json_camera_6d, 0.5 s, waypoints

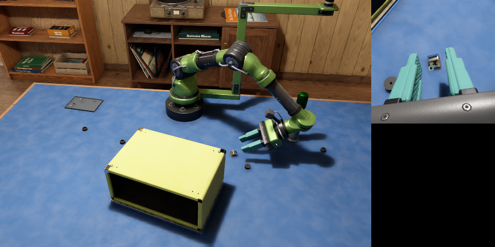R 211 73 1138, -85 38 38, -6 -77 63, 34. Camera 814, -1 -79 -61
{"arm": {"position": [0.211, 0.073, 1.138], "rotation": [-0.530, -0.509, -0.678, -0.064, -0.774, 0.631], "gripper": 0.034}}

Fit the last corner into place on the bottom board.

{"arm": {"position": [0.208, 0.077, 1.142], "rotation": [-0.495, -0.455, -0.741, -0.112, -0.812, 0.573], "gripper": 0.034}}
